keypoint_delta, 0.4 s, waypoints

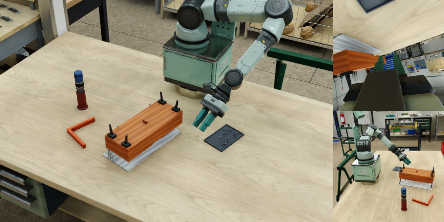R 129 1124 1382, -59 62 -52, 61 -8 -79, 28. Camera 1239, 0 61 80, 100 0 0

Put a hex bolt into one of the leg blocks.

R624544566497513537486519530
